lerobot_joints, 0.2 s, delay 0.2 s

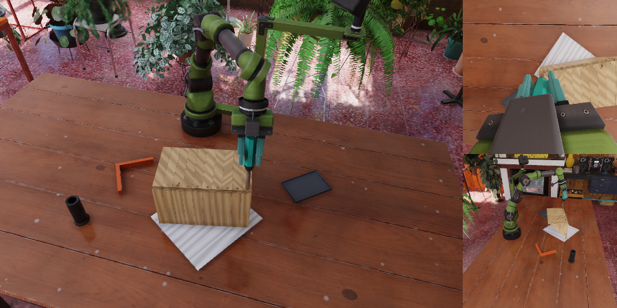R joints -31 25 7 65 -36 86 2, 450 287 307, 32 8 -94, 21 -98 -1, 32. Camera 1028 377 887, -70 -17 -70, -25 97 2
{"j1.pos": -31.4, "j2.pos": 25.2, "j3.pos": 6.6, "j4.pos": 64.9, "j5.pos": -36.4, "j6.pos": 86.1, "j7.pos": 1.5, "grip.pos": 34}

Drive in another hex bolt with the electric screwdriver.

{"j1.pos": -31.9, "j2.pos": 27.2, "j3.pos": 5.8, "j4.pos": 56.0, "j5.pos": -39.3, "j6.pos": 94.6, "j7.pos": -3.4, "grip.pos": 0}
